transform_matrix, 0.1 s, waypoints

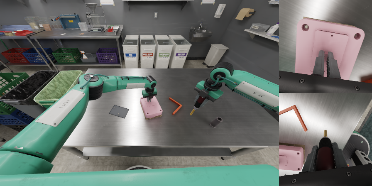R 477 -369 267, -1 1 -100, -87 -50 0, 30. L 657 -103 83, 5 -4 -100, 22 -97 5, 7. Base. Camera 137 -6 709, 70 -2 -72, -3 -100 0
right matrix: 0.501 -0.866 -0.005 0.477 -0.866 -0.501 0.009 -0.369 -0.011 0.000 -1.000 0.267; gripper: 0.030
left matrix: 0.974 0.222 0.049 0.657 0.225 -0.974 -0.043 -0.103 0.039 0.053 -0.998 0.083; gripper: 0.007
base: 0.000 0.000 0.000

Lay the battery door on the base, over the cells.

right matrix: 0.501 -0.866 0.000 0.477 -0.866 -0.501 0.006 -0.370 -0.005 -0.003 -1.000 0.268; gripper: 0.010
left matrix: 0.974 0.221 0.043 0.656 0.223 -0.974 -0.034 -0.102 0.034 0.043 -0.999 0.081; gripper: 0.000
